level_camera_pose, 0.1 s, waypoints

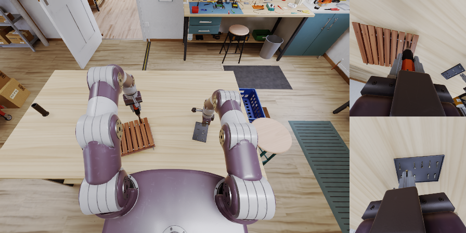R 204 889 523, 0 100 0, -15 0 -99, 2. L -236 734 544, 0 100 -1, 95 1 31, 31. Base. Camera 1703, 0 83 55, 100 0 0
R551722381500600500485500401002 L441683386500600499595501531031 B500500500

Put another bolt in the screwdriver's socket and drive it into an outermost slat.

R551720381500600500485500401000 L441684386500600498595501530000 B500499500
